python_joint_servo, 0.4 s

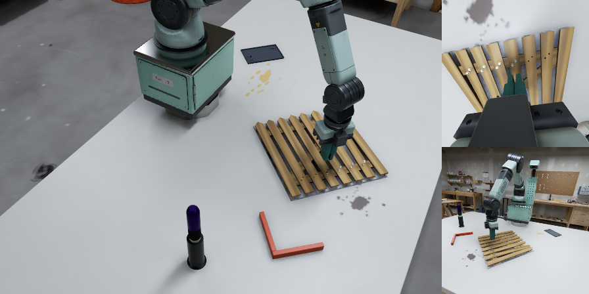R joints -7 56 -15 95 24 32 20, 511 -59 71, -1 0 -100, -67 -74 0, 5. Camera 680 -920 958, -36 59 -72, 85 52 0
arm.servo_j([-0.126, 0.985, -0.262, 1.662, 0.425, 0.564, 0.344])
arm.gripper.move(0.005)

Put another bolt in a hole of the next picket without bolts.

arm.servo_j([-0.026, 1.018, -0.249, 1.632, 0.414, 0.556, 0.267])
